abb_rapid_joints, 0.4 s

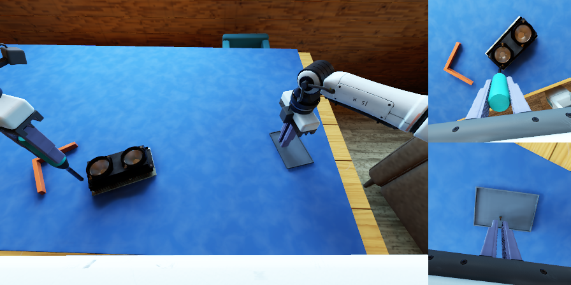R joints 64 35 -81 75 -109 79 117, 528 -232 38, 0 0 -100, -97 -23 0, 9. L joints 92 78 -94 117 -91 88 22, 380 369 205, -1 0 -100, -29 -96 0, 33. Torso joints 407. Base. Head 0 56. Camera 141 0 604, 56 0 -83, 0 -100 0
T_ROB_R: MoveAbsJ [64.5,35.3,-80.9,75.0,-108.7,79.1,116.6], vmax, fine, tool0;
T_ROB_R: g_MoveTo 9.4;
T_ROB_L: MoveAbsJ [92.3,77.9,-94.0,116.7,-90.7,88.1,21.8], vmax, fine, tool0;
T_ROB_L: g_MoveTo 33.4;
Set_torso [407.4];
Set_base [0.0,0.0,0.0];
Set_head [-0.1,56.0];

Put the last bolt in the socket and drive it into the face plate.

T_ROB_R: MoveAbsJ [64.4,35.3,-80.9,74.9,-108.8,78.9,116.5], vmax, fine, tool0;
T_ROB_R: g_MoveTo 9.7;
T_ROB_L: MoveAbsJ [93.2,77.8,-97.3,116.8,-91.6,85.9,21.9], vmax, fine, tool0;
T_ROB_L: g_MoveTo 0.4;
Set_torso [408.7];
Set_base [0.0,0.1,0.0];
